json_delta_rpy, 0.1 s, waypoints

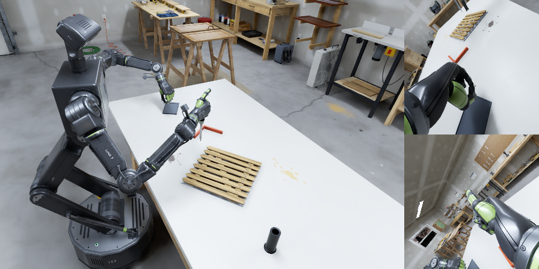R 523 -85 350, -1 99 11, 99 -1 15, 0, tips 66 94 79, 22 35 64, 5 32 58, -12 29 53, -27 35 68. L 414 330 92, -1 -5 -100, -46 89 -3, 0, tips 18 -39 106, 19 -53 108, 6 -44 69, -10 -41 62, -22 -40 55. Base. Camera 261 -1163 942, 21 78 -59, 97 -23 4

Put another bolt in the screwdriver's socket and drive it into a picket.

{"right": {"position": {"x": 11.1, "y": -66.8, "z": -30.9}, "rotation": {"roll": -0.2, "pitch": -0.5, "yaw": -5.0}, "thumb": {"thumb_x": -1.4, "thumb_y": 0.8, "thumb_z": 0.0}, "index": {"index_x": 0.4, "index_y": 2.8, "index_z": -2.6}, "middle": {"middle_x": -0.1, "middle_y": 4.0, "middle_z": -1.8}, "ring": {"ring_x": 0.1, "ring_y": 2.5, "ring_z": -2.6}, "little": {"little_x": -0.7, "little_y": 1.5, "little_z": -1.8}}, "left": {"position": {"x": -4.4, "y": -14.1, "z": 28.3}, "rotation": {"roll": 0.8, "pitch": 0.0, "yaw": 9.6}, "thumb": {"thumb_x": 0.3, "thumb_y": -1.0, "thumb_z": 0.0}, "index": {"index_x": 0.0, "index_y": 0.9, "index_z": -0.5}, "middle": {"middle_x": -0.1, "middle_y": 0.0, "middle_z": -0.5}, "ring": {"ring_x": 0.0, "ring_y": 0.0, "ring_z": 0.1}, "little": {"little_x": 0.3, "little_y": 0.0, "little_z": 0.1}}, "base": {"forward": 0.1, "left": -0.3, "turn_left": 0.0}}
